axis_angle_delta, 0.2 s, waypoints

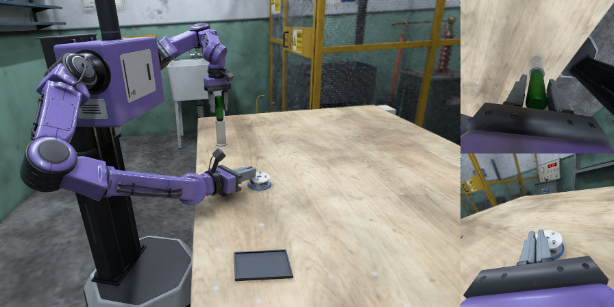R 516 -118 45, 62 78 -10, 79 -62 0, 6. L 333 212 155, 0 0 -100, -80 -60 0, 42. Camera 683 -969 469, -24 89 -38, 97 24 -5

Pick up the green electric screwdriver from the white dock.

right position: 0.0 -0.1 0.0; gripper: 0.0
left position: 0.0 0.0 -0.9; rotation: -0.40 -0.92 0.03 0.2
